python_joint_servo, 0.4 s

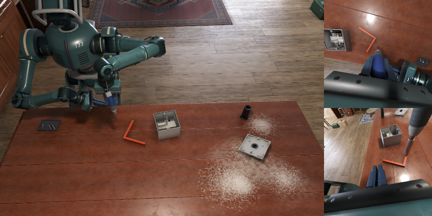R joints 56 10 -65 104 -102 61 -21, 342 175 177, -15 80 -58, 98 18 0, 3. L joints 119 53 -101 104 -70 98 51, 429 242 295, 0 -1 -100, -1 -100 1, 29. Torso joints 343. Base. Camera 1172 459 1121, -64 2 -77, 4 100 -1
right.servo_j([0.972, 0.181, -1.138, 1.821, -1.774, 1.061, -0.374])
right.gripper.move(0.003)
left.servo_j([2.084, 0.918, -1.759, 1.822, -1.215, 1.708, 0.886])
left.gripper.move(0.029)
torso.move(0.343)
base.move(0.000, 0.000, 0.000)

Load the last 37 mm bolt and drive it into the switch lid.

right.servo_j([0.973, 0.180, -1.139, 1.821, -1.776, 1.062, -0.373])
right.gripper.move(0.007)
left.servo_j([2.085, 0.920, -1.758, 1.824, -1.214, 1.709, 0.886])
left.gripper.move(0.000)
base.move(0.001, -0.012, 0.000)
